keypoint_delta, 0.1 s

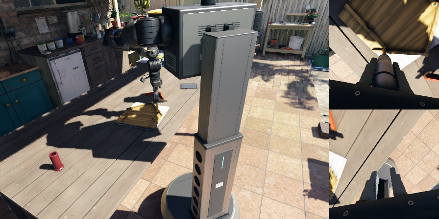R 186 531 1374, 0 100 0, 93 0 38, 25. L -80 606 1196, 1 100 0, -27 0 96, 32. Base. Camera 767, -2 51 86, 100 4 0

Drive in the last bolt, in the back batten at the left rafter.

L501499500508500469490500531 B500500500
